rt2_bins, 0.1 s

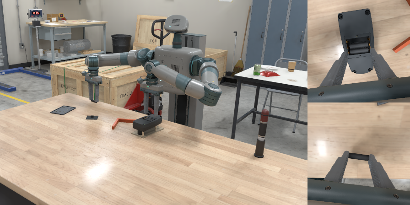R 410 -420 43, 0 0 -100, -13 -99 0, 51. L 519 135 109, 1 1 -100, -7 -100 -1, 58. Camera 1917 1129 730, -78 -54 -31, -58 81 3

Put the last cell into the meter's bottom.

0 131 141 136 128 128 128 167 126 142 137 130 127 133 140
